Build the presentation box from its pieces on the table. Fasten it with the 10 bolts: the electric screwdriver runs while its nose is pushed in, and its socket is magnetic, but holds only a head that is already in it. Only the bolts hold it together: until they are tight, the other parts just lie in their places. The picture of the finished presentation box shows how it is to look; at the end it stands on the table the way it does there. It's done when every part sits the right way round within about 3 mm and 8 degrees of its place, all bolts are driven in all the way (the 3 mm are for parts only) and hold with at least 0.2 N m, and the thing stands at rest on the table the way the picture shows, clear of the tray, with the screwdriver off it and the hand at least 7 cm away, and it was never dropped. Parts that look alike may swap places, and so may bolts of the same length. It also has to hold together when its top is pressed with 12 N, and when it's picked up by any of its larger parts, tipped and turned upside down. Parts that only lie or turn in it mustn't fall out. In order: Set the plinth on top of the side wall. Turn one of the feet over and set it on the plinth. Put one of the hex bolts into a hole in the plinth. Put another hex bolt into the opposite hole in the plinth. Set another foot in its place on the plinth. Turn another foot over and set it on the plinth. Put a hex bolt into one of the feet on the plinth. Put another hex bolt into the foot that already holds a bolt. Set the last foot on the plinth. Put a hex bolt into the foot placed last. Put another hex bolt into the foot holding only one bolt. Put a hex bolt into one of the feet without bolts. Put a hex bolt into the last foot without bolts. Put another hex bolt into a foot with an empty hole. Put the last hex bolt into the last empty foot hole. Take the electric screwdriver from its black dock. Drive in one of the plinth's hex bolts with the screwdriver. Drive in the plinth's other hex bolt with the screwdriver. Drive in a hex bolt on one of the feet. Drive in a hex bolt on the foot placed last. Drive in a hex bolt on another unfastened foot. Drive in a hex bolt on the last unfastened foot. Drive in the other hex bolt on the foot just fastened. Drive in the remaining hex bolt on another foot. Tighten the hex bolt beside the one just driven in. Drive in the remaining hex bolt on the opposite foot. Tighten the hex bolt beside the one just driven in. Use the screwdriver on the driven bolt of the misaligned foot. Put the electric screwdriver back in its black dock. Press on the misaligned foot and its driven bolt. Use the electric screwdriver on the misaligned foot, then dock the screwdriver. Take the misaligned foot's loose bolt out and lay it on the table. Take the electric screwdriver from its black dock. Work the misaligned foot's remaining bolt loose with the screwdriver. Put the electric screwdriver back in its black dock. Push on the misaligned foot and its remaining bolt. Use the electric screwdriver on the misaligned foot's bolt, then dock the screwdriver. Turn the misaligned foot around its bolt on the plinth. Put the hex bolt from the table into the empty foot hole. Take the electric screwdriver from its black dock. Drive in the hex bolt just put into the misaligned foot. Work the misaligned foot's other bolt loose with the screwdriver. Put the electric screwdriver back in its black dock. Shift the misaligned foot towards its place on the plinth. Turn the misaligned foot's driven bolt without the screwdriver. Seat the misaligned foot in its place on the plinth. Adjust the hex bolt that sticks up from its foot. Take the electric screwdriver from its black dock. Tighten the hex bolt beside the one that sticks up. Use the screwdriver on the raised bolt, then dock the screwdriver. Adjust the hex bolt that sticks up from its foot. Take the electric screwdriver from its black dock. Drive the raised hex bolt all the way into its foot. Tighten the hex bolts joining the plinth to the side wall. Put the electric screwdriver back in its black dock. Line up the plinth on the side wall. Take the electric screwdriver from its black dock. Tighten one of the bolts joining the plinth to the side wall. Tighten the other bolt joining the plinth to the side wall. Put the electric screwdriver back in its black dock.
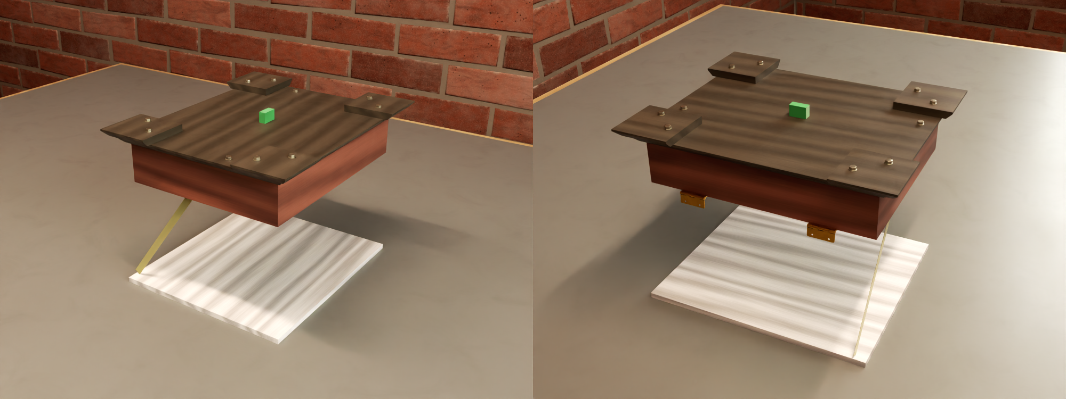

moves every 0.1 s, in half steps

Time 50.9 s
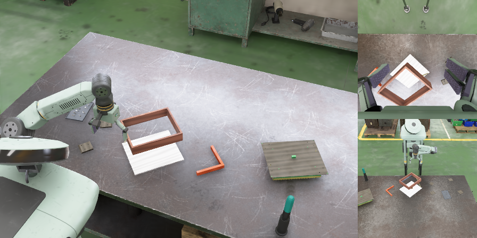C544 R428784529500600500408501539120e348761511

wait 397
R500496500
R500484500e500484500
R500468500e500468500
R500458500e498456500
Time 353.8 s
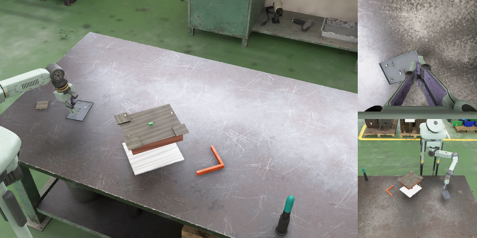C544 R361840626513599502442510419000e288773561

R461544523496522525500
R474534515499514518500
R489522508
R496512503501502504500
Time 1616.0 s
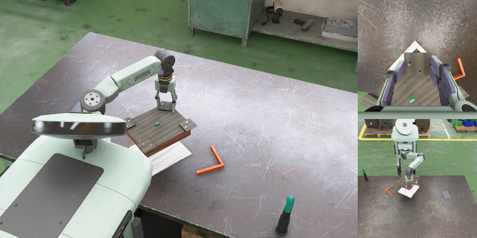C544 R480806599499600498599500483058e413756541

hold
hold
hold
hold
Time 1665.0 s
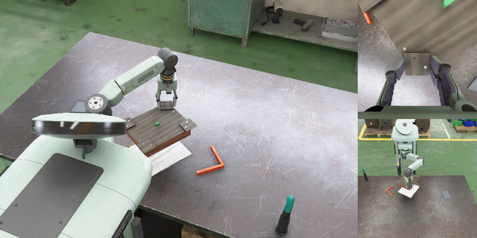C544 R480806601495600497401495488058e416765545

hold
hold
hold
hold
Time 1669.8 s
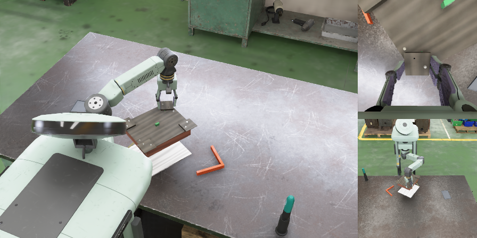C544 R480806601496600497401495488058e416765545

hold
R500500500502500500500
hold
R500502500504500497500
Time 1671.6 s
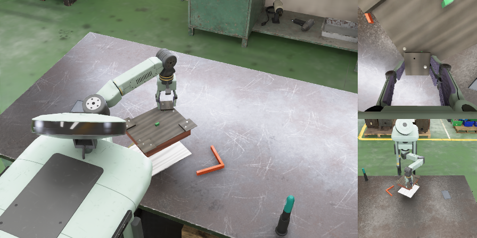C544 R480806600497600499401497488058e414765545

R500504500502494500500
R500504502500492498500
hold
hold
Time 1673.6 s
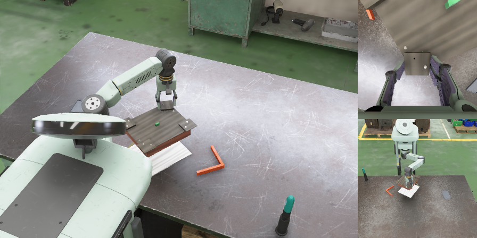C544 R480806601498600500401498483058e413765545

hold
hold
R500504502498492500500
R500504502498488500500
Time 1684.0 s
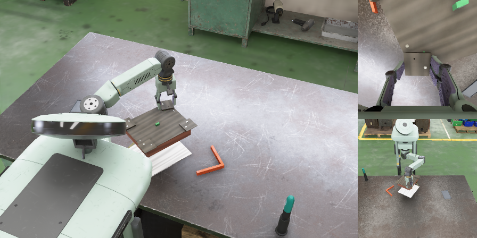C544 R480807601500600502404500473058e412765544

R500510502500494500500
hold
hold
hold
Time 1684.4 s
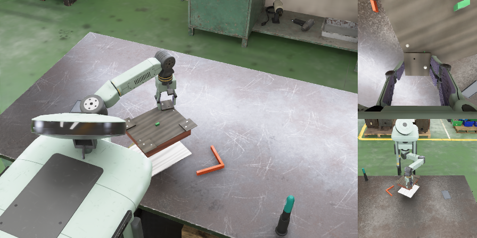C544 R480807601499600502404500471058e412765544

hold
hold
hold
hold
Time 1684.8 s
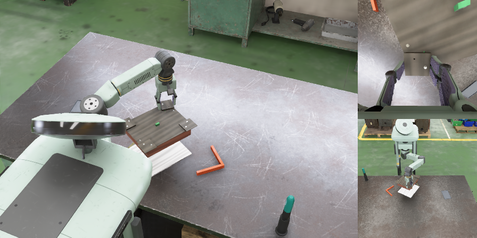C544 R480807601499600502405500470058e412765544

hold
hold
hold
hold
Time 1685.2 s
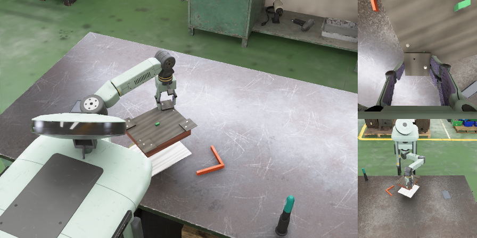C544 R480807601499600502405500470058e412765544

hold
R500510502500498498500
R500510502500494498500
hold
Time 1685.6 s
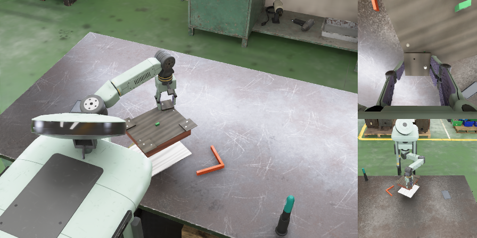C544 R480807601500600502405500468058e412765544

hold
hold
hold
hold
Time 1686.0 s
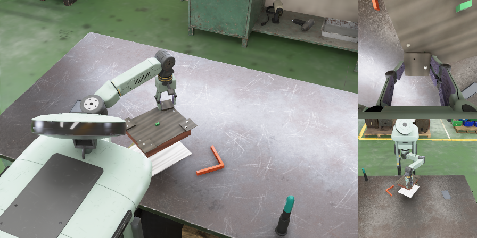C544 R480807601500600502405500467058e412765544

hold
hold
hold
hold
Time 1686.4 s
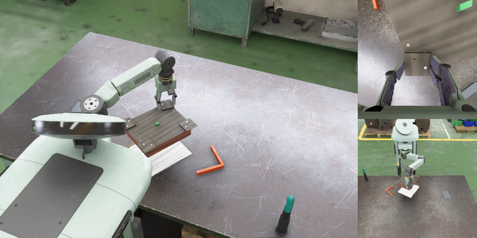C544 R480807601499600502406500467058e412765544

R500508500500498500500
R500508500500496500500
hold
R500508500500496498500
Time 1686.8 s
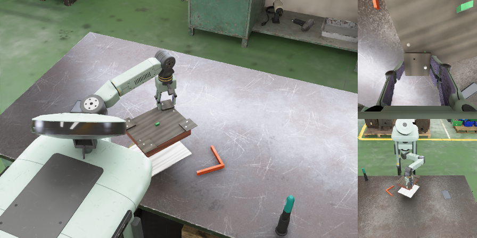C544 R480807601499600503406500466058e412765544

hold
hold
hold
hold
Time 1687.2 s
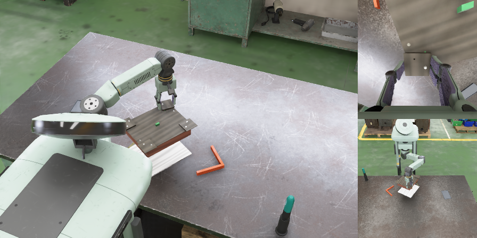C544 R480807601499600503406500465058e412765544

hold
hold
hold
R500508500500496500500
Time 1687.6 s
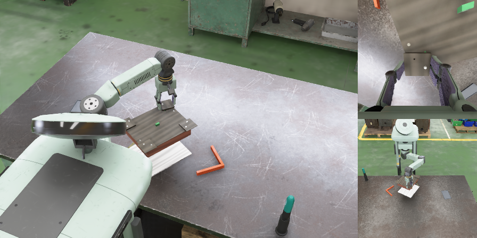C544 R480807601499600503406500465058e412765544

R500508500500494500500
hold
hold
R500508500
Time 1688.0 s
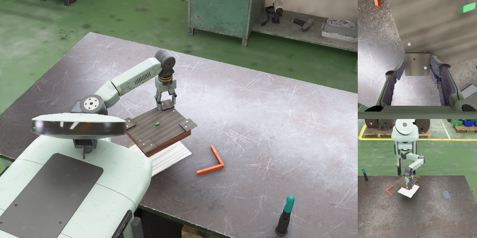C544 R480807601499600503407500463058e412765544

hold
hold
hold
hold
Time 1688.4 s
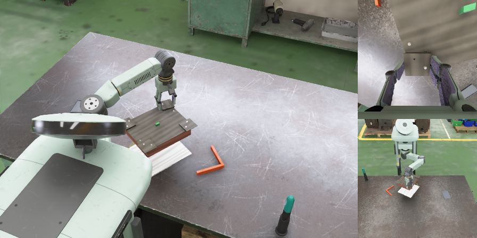C544 R480807601499600503407500462058e412765544

hold
hold
hold
hold
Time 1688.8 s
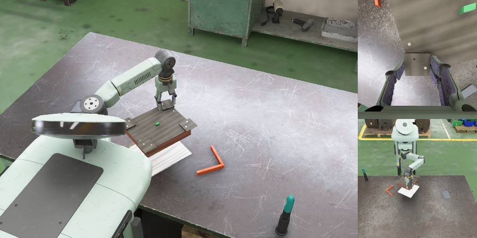C544 R480807601499600503407500462058e412765544

hold
hold
hold
hold
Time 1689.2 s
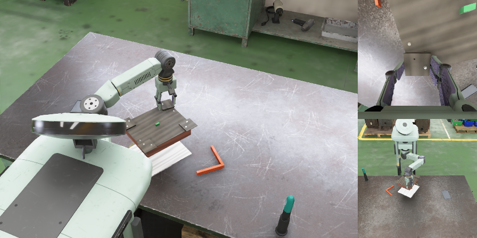C544 R480807601499600503407500462058e412765544

hold
hold
hold
hold
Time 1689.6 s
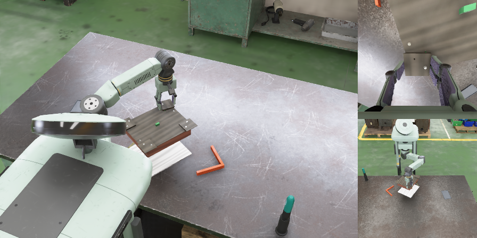C544 R480807601499600503407500462058e412765544

hold
hold
hold
hold
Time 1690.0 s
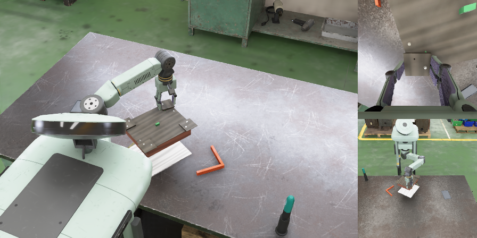C544 R480807601499600503407500462058e412765544

hold
hold
hold
hold
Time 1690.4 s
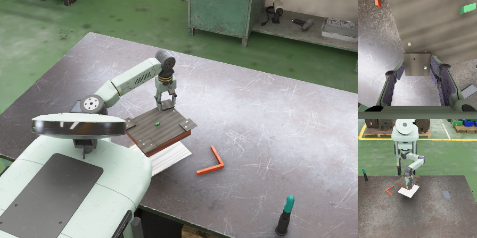C544 R480807601499600503407500462058e412765544

hold
hold
hold
hold
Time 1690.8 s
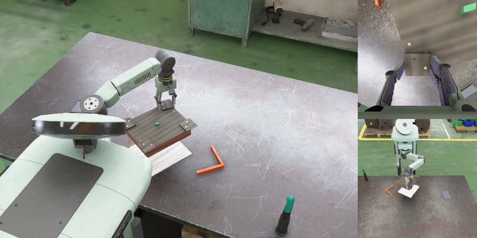C544 R480807601499600503407500462058e412765544

hold
hold
hold
hold
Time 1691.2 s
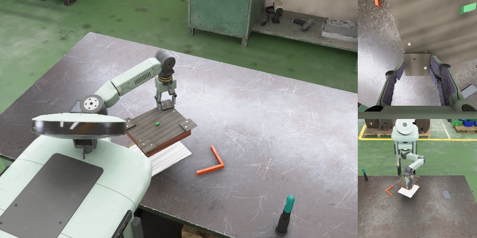C544 R480807601499600503407500462058e412765544

hold
hold
hold
hold
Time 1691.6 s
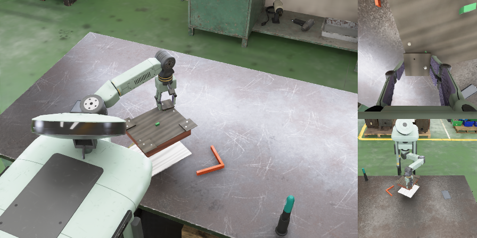C544 R480807601499600503407500462058e412765544

hold
hold
hold
hold
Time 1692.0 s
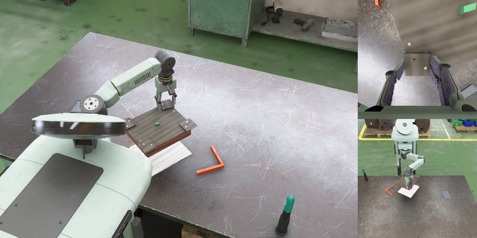C544 R480807601499600503407500462058e412765544

hold
hold
hold
hold
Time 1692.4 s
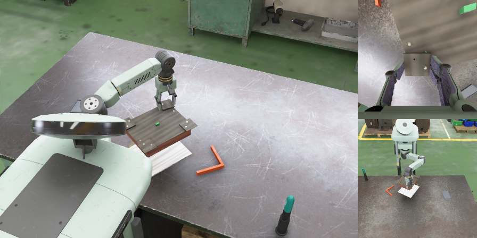C544 R480807601499600503407500462058e412765544

hold
hold
hold
R500506500
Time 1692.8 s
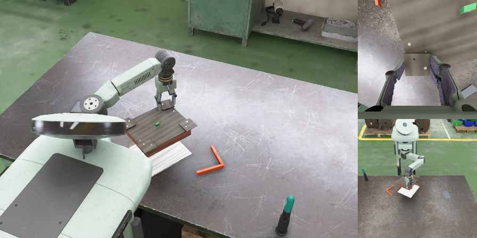C544 R480807601499600503407500462058e412765544

R500504500
R500502500
R500500500
hold
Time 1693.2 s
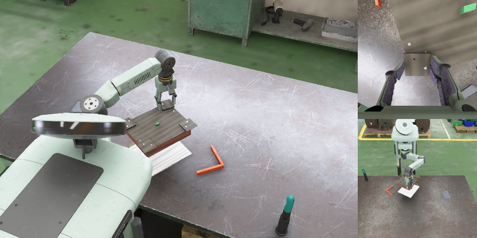C544 R480807601499600503407501462058e412765544

hold
hold
hold
hold
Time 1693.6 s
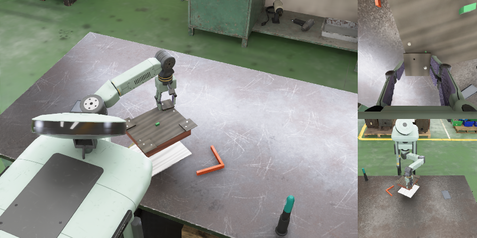C544 R480807601499600503407500462058e412765544

R500500500500500500515
R500500500500500500509
hold
hold
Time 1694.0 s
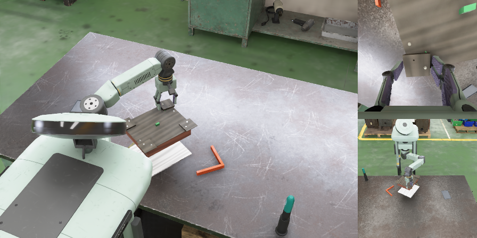C544 R480807601499600503407500462067e412765544

hold
hold
hold
hold
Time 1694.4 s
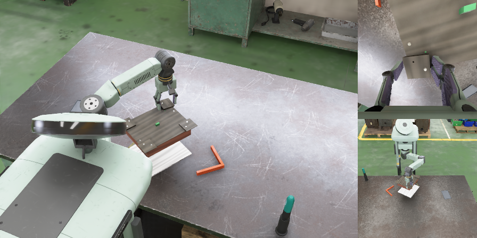C544 R480807601499600503407500462067e412765544

hold
hold
R500498500498500498500
R500496500496500499500
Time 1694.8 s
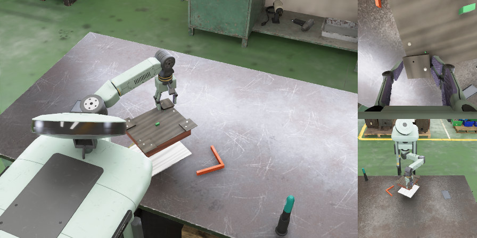C544 R480807601500600502407501462067e412765544

R500496500493502497500
R500496500
R500498500496500499500
hold
